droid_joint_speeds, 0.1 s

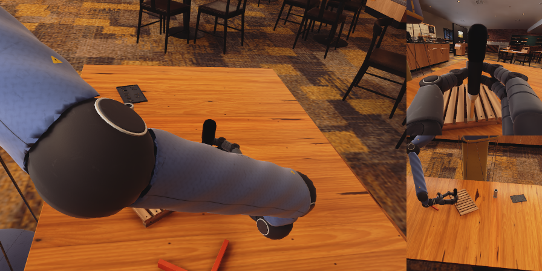R joints 49 58 -80 66 -62 82 87, 667 -409 175, -6 100 2, 100 6 0, 21, tips 0 -22 175, 15 22 177, -15 22 177. Torso joints 856. Base. Camera 274 -962 708, 46 67 -58, 86 -50 10

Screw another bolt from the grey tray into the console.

[0.00, 0.00, 0.00, 0.00, 0.00, 0.00, 0.00, 0.96, 0.000, 0.000, 0.000, 0.000, 0.000, 0.000, 0.000, 0.000, 0.000, 0.000, 0.000, 0.000, 0.00]
